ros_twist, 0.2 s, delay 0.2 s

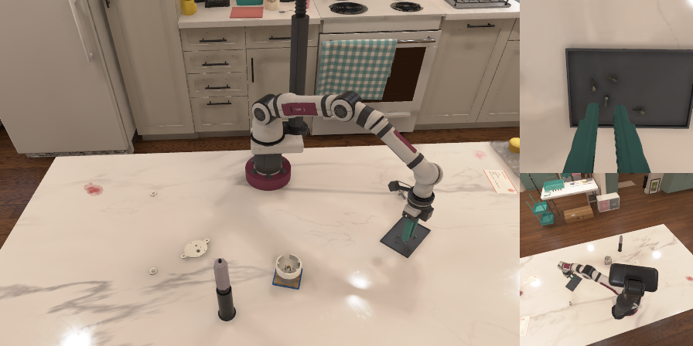R 351 408 43, 0 0 -100, -64 77 0, 15. Camera 1133 -48 964, -77 1 -64, 3 100 -2

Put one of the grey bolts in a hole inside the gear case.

twist: {linear: {x: 0.000, y: 0.000, z: -0.010}, angular: {x: 0.00, y: 0.00, z: 0.00}}
gripper: {position: 0.011}
